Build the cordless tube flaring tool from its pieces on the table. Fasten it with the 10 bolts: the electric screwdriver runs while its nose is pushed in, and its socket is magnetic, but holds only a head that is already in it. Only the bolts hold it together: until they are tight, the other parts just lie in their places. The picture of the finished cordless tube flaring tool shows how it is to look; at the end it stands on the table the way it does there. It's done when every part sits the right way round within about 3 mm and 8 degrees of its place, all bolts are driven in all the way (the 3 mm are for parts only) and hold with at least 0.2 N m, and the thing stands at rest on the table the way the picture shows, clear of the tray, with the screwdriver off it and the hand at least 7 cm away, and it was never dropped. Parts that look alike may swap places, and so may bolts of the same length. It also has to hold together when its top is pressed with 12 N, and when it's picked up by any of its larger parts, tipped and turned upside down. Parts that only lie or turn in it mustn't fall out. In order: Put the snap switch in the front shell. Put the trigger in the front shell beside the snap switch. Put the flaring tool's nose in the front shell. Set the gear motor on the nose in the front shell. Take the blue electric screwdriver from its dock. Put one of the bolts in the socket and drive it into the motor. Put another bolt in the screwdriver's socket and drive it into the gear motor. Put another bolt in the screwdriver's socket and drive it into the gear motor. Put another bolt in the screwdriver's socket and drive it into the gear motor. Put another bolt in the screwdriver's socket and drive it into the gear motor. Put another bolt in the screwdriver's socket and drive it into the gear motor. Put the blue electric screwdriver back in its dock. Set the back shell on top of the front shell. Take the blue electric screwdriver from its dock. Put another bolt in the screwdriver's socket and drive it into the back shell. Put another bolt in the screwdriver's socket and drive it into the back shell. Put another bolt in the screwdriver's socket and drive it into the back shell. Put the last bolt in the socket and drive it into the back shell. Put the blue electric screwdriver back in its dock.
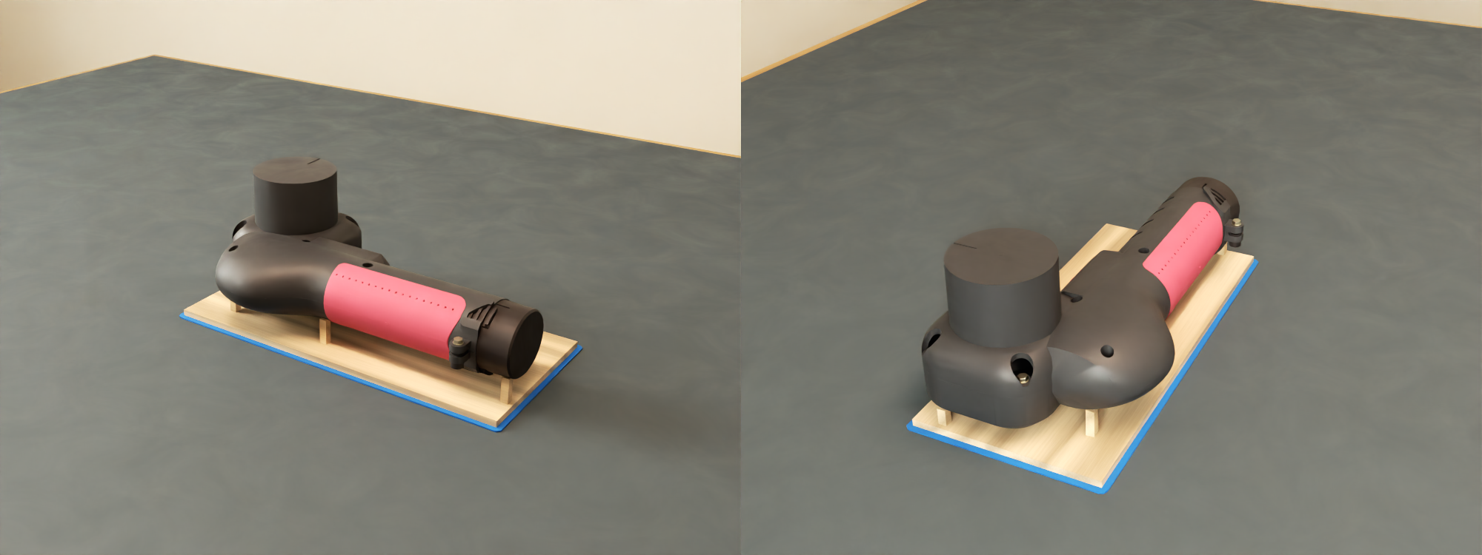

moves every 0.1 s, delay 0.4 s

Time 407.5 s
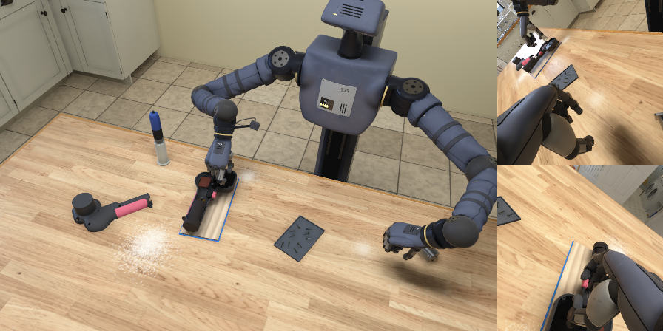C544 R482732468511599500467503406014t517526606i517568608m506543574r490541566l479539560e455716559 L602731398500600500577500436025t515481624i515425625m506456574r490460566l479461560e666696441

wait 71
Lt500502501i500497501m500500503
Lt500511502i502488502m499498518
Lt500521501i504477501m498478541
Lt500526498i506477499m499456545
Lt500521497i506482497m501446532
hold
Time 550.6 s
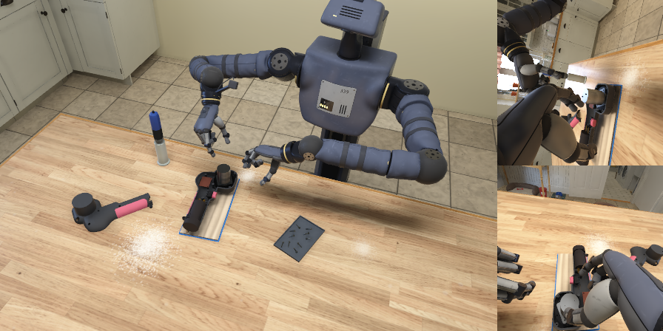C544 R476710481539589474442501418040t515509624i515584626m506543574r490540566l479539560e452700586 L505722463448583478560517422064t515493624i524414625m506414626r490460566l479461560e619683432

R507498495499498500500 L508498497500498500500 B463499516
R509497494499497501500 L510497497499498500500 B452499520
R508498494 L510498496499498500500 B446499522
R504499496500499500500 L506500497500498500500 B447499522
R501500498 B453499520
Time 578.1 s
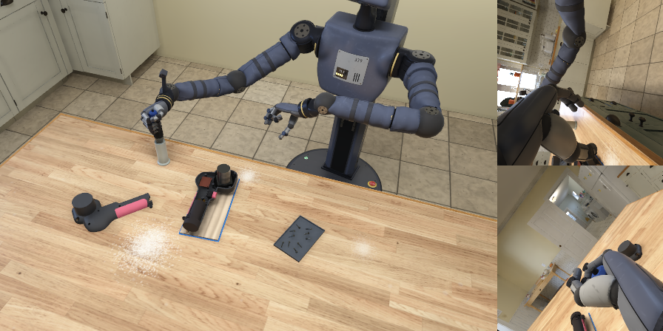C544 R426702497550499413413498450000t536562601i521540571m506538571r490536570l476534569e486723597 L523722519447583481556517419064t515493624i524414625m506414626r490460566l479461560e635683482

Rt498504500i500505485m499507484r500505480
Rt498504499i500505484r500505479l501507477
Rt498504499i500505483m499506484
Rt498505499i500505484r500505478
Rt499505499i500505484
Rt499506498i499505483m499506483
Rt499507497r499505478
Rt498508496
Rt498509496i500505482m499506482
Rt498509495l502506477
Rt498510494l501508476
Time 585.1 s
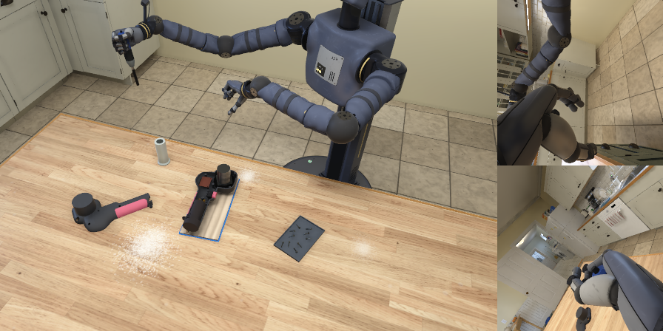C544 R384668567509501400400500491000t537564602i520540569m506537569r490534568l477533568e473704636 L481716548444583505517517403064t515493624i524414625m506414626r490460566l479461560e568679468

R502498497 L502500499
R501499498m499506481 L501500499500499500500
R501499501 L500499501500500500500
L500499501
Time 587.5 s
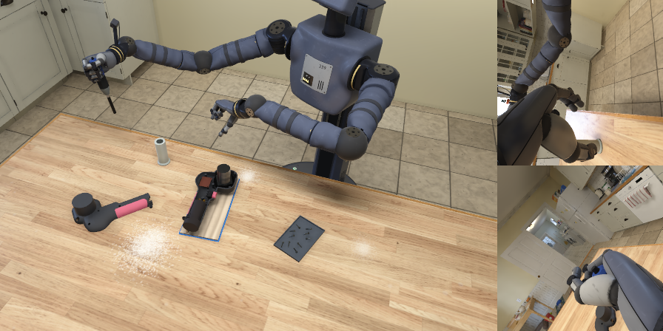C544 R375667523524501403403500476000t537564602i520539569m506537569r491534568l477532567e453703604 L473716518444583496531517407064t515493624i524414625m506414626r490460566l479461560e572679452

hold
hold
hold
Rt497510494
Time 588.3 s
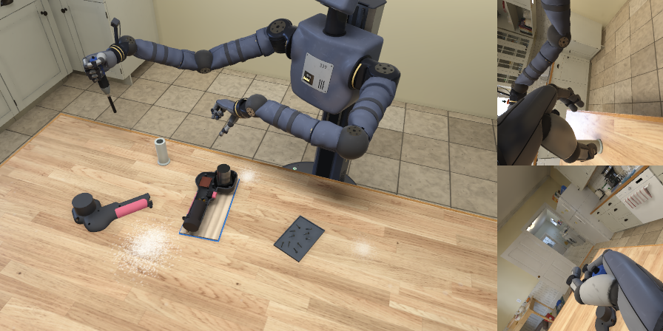C544 R374668522524501403403501476000t537564602i520539569m506537569r491534568l477532567e453703604 L473717518444583496532517407064t515493624i524414625m506414626r490460566l479461560e572679452

Rm498506481
hold
hold
Rt496510494m499506481
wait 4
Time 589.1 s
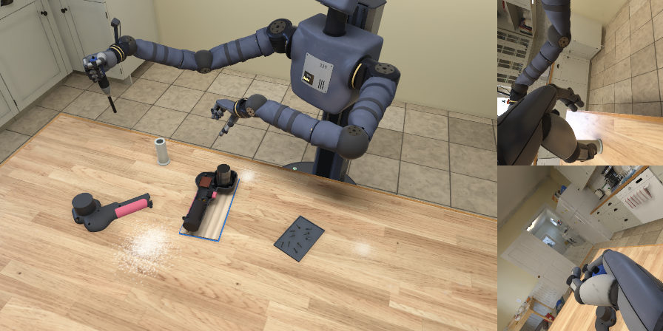C544 R374668522524501403403501476000t537564603i520539569m505537569r491534568l477532567e453704604 L473716518444583496532517407064t515493624i524414625m506414626r490460566l479461560e572679452

hold
hold
hold
hold
hold
hold
hold
Rt497510494
Ri501505482m500506481
hold
hold
Ri500505482
hold
hold
Ri499505482m499506481
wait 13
Rt498510494
hold
hold
hold
hold
hold
Rt497510494
hold
hold
hold
hold
hold
hold
hold
Rt496510494
hold
hold
hold
hold
hold
Lt500501500i499498500m500504499
Rm498506481 Lt500507501i497491501m499519491
Lt500514500i494485500m499538471
Lt500517499i494485499m500537456
Rm499506481 Lt500513498i494490497m501522463
Li497496498
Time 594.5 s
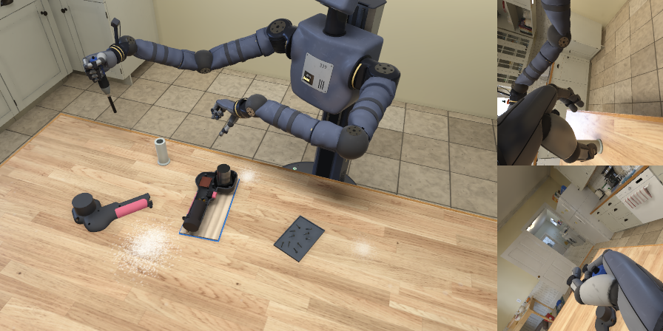C544 R374668522524501403403501476000t537564603i520539569m505537569r491534568l477532567e453704604 L473716518444583496532517407064t515495625i523411626m506420623r490460566l479461560e572679452

Lm501502493
Rt497510494 Lm500500495
hold
hold
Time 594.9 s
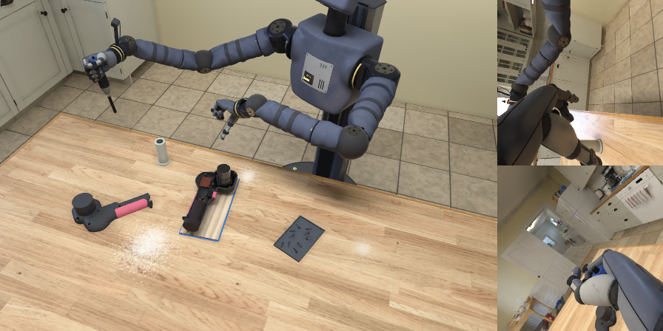C544 R374668522524501403403501476000t537564603i520539569m505537569r491534568l477532567e453704604 L473716518444583496532517407069t515511623i516397625m506456581r490460566l479461560e572679452

hold
hold
hold
hold
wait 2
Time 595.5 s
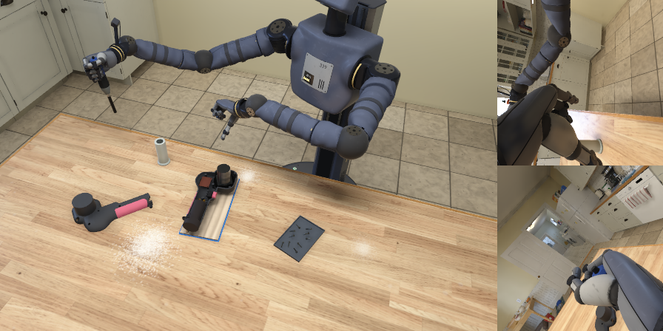C544 R374668522524501403403501476000t537564603i520539569m506537569r491534568l477532567e453704604 L473716518444583496532517407070t515512623i515399625m506456574r490460566l479461560e572679452

Ri501505482m500506481
hold
hold
Ri500505482
hold
Rl501506478
Ri499505482m499506481
hold
Rt498510494
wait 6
Rt497510494
hold
hold
hold
hold
Lt500496501i500503500
L503501494497501499500t500488501i500511500
Rt496510494 L507503487493503497500t500487501
L511506480488505496500t500488499
L515509473484506494500t500490494i500507489
L519512466482508492500t500488486i500511482
L522514462480509491500t501489484i501510484
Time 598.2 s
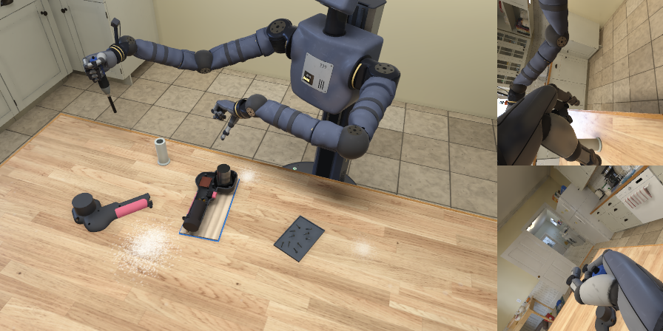C544 R374668522524501403403501476000t537564603i520539569m506537569r491534568l477532567e453704604 L474717515445584493530512405054t515502624i515410626m506456574r490460566l479461560e572678452

L524516461481511490500t501489488i501509491
L525517461482512488500t501488494i501511498
L526517460484513487500t501490498i501511500e507492498
L527515459486514487500t501490499i501512500
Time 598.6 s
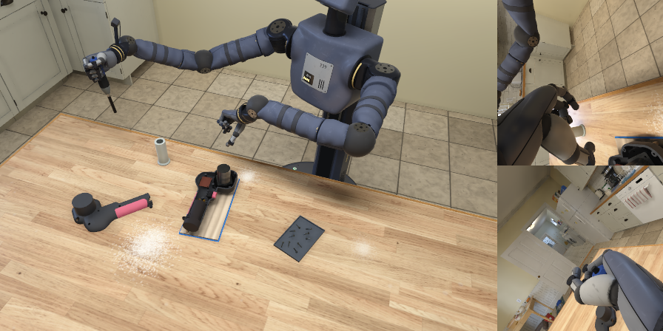C544 R374668522524501403403501476000t537564603i520539569m506537569r491534568l477532567e453704604 L481722502452585479520487403035t515489615i516420612m506456574r490460566l479461560e575675451

L528515459488515486500t501493500i501505500
Rr500506479 L529515459490515485500i501505500e505497498
L531516460492515484500t500495500i500504500
L532515461494516483500t499503499i500503499r500500499
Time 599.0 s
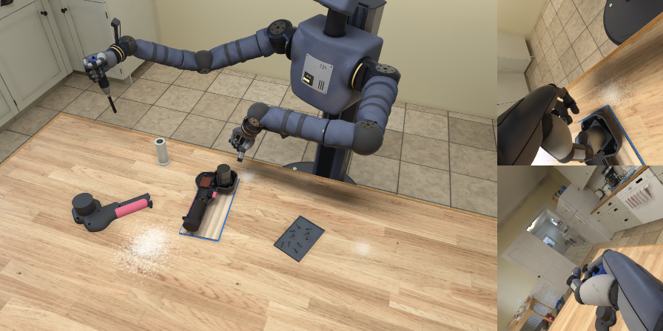C544 R374668522524501403403501476000t537564603i520539569m506537569r491534568l477532567e453704604 L494730482462585464494459409014t517475607i517434608m506457574r490460566l479461560e580672449

Rt497510494 L532514462497516483500t500497497i501509496m500500498r500500497l500500498
L532513463499516483500t501490495i503514493m500500497e503501499
L534514465501516482500t502485493i503516491m500500497r500500497l501500497
L535513466504516482500t502488495i502508495m500500497r500500497
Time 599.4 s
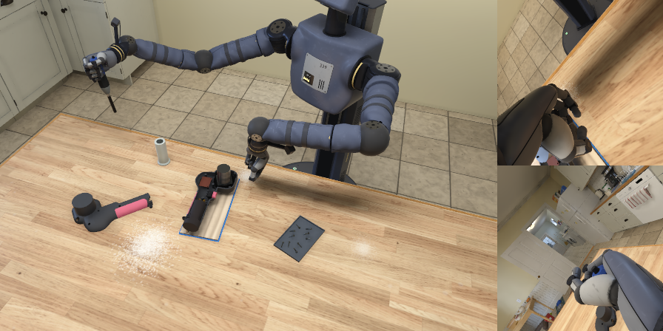C544 R374668522524501403403500476000t537564603i520539569m506537569r491534568l477532567e453704604 L508737464473588462462454420006t517469607i518439608m506457574r490460566l479461560e583672447

Rr499506479 L535514469506515483500t500504503i498490505m500500503r500500502l500500502
L533513472507514484500r500500502l500500502e498506500
L528512476507511485500
Rm498506481 L522511481506509488500t500503502r500500502l500500501
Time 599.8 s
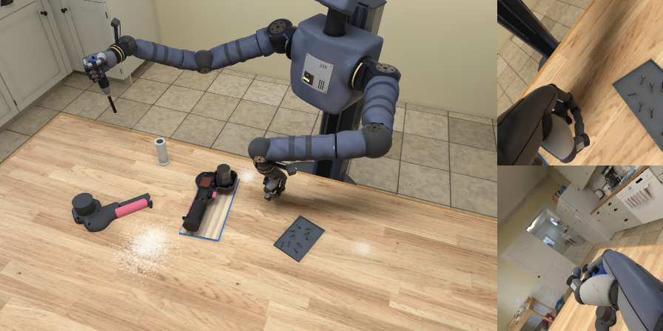C544 R374668522524501403403501476000t537564603i520539569m506537569r491534568l477532567e453704604 L523743449488594469433469432000t518461602i521450603m506457571r490460563l479461557e585674447

L515508487504506492500
L509505491503504495500
Rm499506481 L504502495t499500500
L501500499500500499500
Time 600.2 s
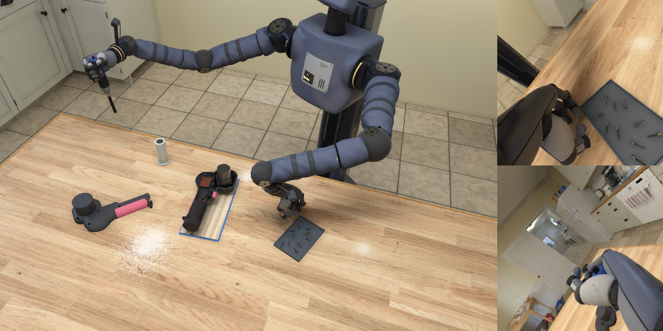C544 R374668522524501403403501476000t537564603i520539569m505537569r491534568l477532567e453703604 L535748440503598479419490442002t518466605i519441608m506457574r490460565l479461559e585676447

hold
hold
L501500500
hold
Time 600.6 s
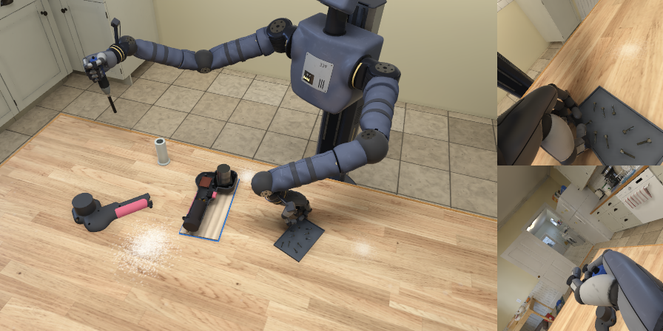C544 R374668522524501403403501476000t537564603i520539569m505537569r491534568l477532567e453703604 L539750436508598483416498446003t517466606i519440608m506457574r490460566l479461559e584678447

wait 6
Rm500506481
hold
hold
hold
Rl500506478
Rt498510494m499506481
hold
Ri501505482
Rl501506478
hold
hold
hold
Rt497510494i499505482
hold
hold
hold
hold
Rt496510494
hold
hold
hold
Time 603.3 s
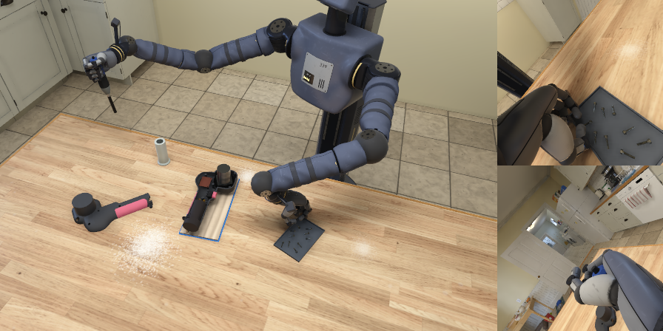C544 R374668522524501403403501476000t537564603i520539569m506537569r491534568l477532567e453703604 L539750436508598483416498446003t517466606i519440608m506457574r490460566l479461559e584678447

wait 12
Rl501507478
hold
hold
Rt497510494
hold
Rl501506478
hold
hold
hold
Rm498506481
hold
hold
Rm499506481
hold
L501503500500502500500
L502509499500504500500
L503513499500505500500
L502514500500504500500
L501513500500503500500
L501510500
L501506501
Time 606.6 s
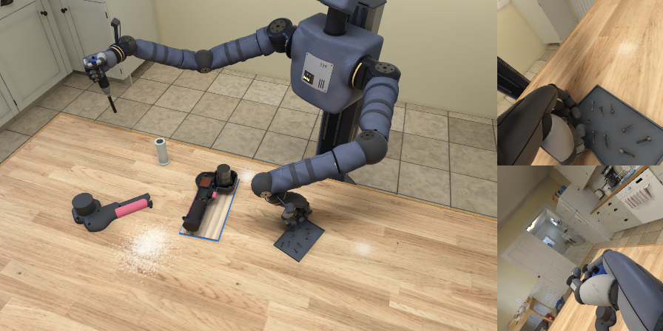C544 R374668522524501403403501476000t537564603i520539569m505537569r491534568l477532567e453703604 L539753436508598483414498449003t517466606i519440608m506457574r490460566l479461559e583679447

Rl500506478 Li499499501
L501504500500500500500t500500501
hold
hold
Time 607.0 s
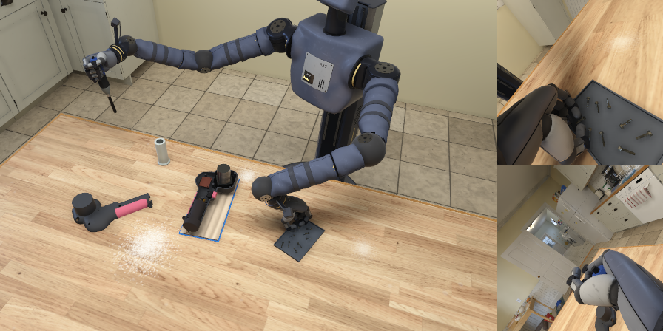C544 R374668522524501403403500476000t537564603i520539569m505537569r491534568l477532567e453703604 L539757436507598482412498453002t517466606i519441607m506457574r490460566l479461559e583682448

Rm500506481 Lt501501502i499498502
Lt500496501i500503501
Rl501506478
Li500504501
L501504500t500498501i500504501
Li500504501
Li500504501
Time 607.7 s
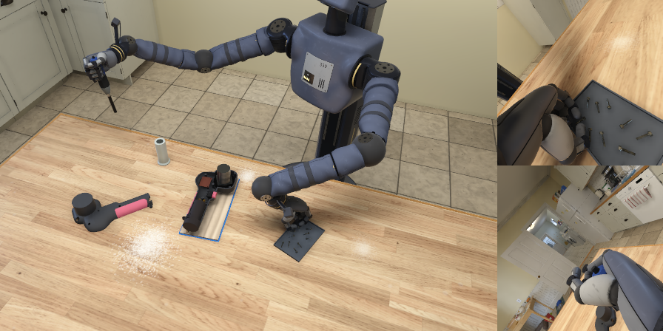C544 R374668522524501403403500476000t537564603i520539569m506537569r491534568l477532567e453703604 L539757436507598482412498453000t517463606i518442607m506457574r490460566l479461559e583682448

Rm499506481 Lt500501500i500501500
Lt500495497i501506497m500500498r500500498l500500499
Lt501490494i502510494m500500497r500500497l500500497
Lt501488493i502511493m500500497
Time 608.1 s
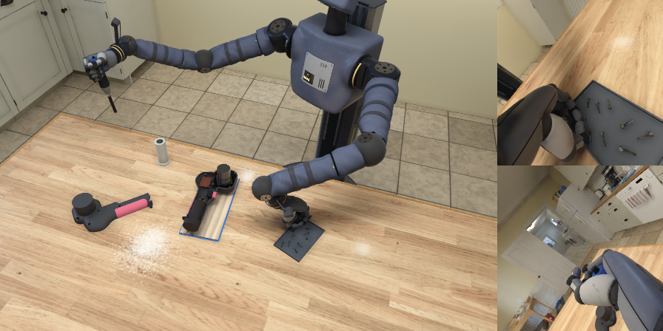C544 R374668522524501403403500476000t537564603i520539569m506537569r491534568l477532567e453703604 L539757436507598482412498453000t518461606i519447607m506457574r490460566l479461559e583682448

L501501499m500500497r500500497
Rt498510494 L500498499m500500497r500500497l501499498
L500493499m500500497l501499498
L500487501i502512493m500500497r500500497l500499498
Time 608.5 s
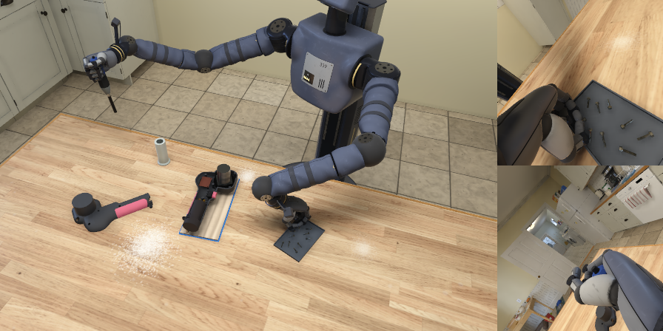C544 R374668522524501403403500476000t537564603i520539569m506537569r491534568l477532567e453703604 L539757436507598482412498453000t518460605i520448607m506457571r490460564l479461557e583682448

L501485501m500500497l500500498
L501488501m500500497r500499497l500500498
L501492500t502489493m500500497l500500498
Lr500499498
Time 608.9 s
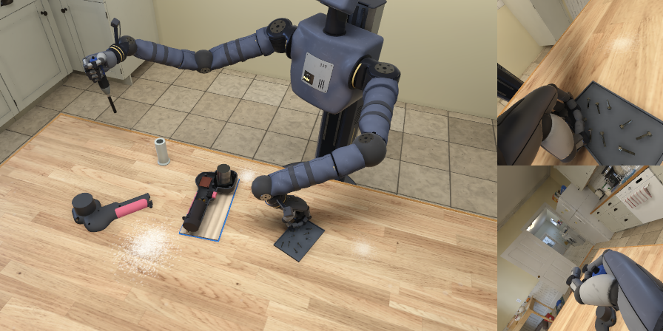C544 R374668522524501403403501476000t538564603i520539569m506537569r491534568l477532567e453703604 L539755436507598482412498453000t518460605i520448607m506457568r490460561l479460555e584681447

Rt497510494l501507478 Lm500499498l500499499
Lr499499498l500499499
hold
Lm500499499r500499499l500499499
